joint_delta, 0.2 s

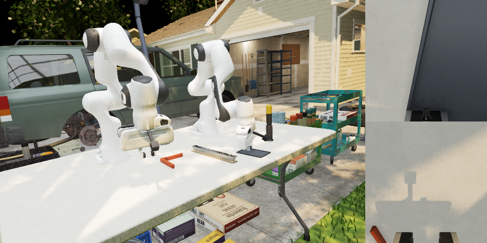R joints -5 13 -3 128 2 47 5, 570 -432 160, -13 4 -99, -26 -97 -1, 24. L joints 38 30 -17 133 1 25 38, 530 218 18, -5 17 -98, 30 -94 -18, 6. Camera 1389 -882 447, -78 60 -19, 62 78 -8

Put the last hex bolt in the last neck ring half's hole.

L503497499500499503502497
